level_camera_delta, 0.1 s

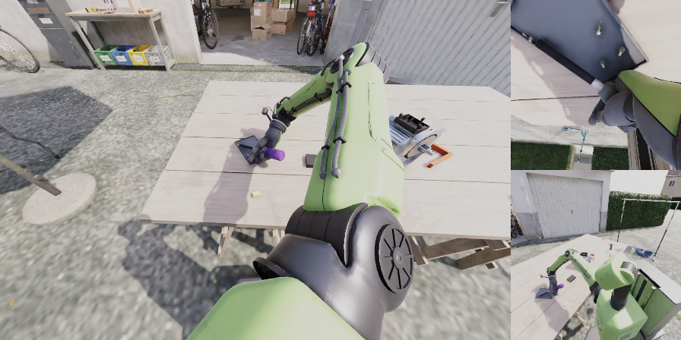R -22 428 421, -73 -7 -68, 13 96 -24, 0, tips 10 57 120, 19 43 118, 5 46 75, -9 35 63. Base. Head -48 50. Camera 488, 0 77 64, 100 0 0

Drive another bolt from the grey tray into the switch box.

R492504498502502498500t512526485i502491495m500499497r500502498 B500500500 E500500
